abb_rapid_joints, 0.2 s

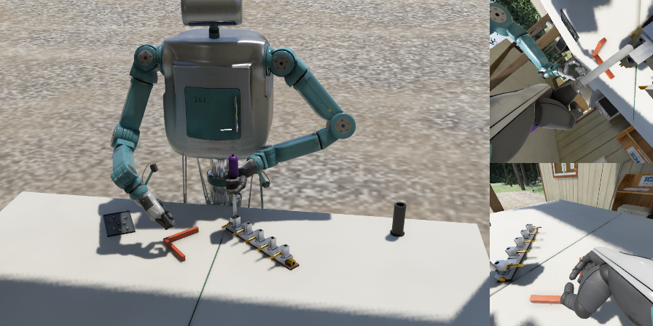R joints 23 18 -26 82 60 -67 4, 435 -79 837, -42 49 -77, 87 45 -19, 2, tips 18 35 106, 18 59 108, 7 44 74. L joints 14 49 -73 121 -78 -42 24, 386 118 944, 99 11 -11, -11 99 -7, 0, tips 35 -63 103, 20 -37 69, 5 -37 67. Torso joints 379. Base. Camera 2022 437 1841, -89 -15 -43, -16 99 -2
T_ROB_R: MoveAbsJ [23.0,18.3,-25.6,82.4,60.0,-67.1,4.2], vmax, fine, tool0;
T_ROB_R: g_MoveTo 1.8;
T_ROB_R: Set_thumb [17.7,34.8,106.3];
T_ROB_R: Set_index [18.4,59.2,108.1];
T_ROB_R: Set_middle [6.5,43.9,74.4];
T_ROB_L: MoveAbsJ [14.2,49.1,-73.1,121.0,-78.3,-42.5,24.0], vmax, fine, tool0;
T_ROB_L: g_MoveTo 0.0;
T_ROB_L: Set_thumb [35.4,-63.3,103.2];
T_ROB_L: Set_index [19.7,-36.5,69.2];
T_ROB_L: Set_middle [5.2,-36.9,67.3];
Set_torso [379.0];
Set_base [0.0,0.0,0.0];

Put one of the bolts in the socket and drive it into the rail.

T_ROB_R: g_MoveTo 1.9;
T_ROB_R: Set_thumb [17.6,34.8,106.8];
T_ROB_R: Set_index [18.3,58.9,107.9];
T_ROB_R: Set_middle [6.5,44.0,74.6];
T_ROB_L: MoveAbsJ [14.1,48.9,-73.1,121.0,-78.1,-42.4,23.9], vmax, fine, tool0;
T_ROB_L: Set_thumb [34.4,-65.6,102.0];
T_ROB_L: Set_index [21.6,-45.4,58.0];
T_ROB_L: Set_middle [6.5,-45.9,56.6];
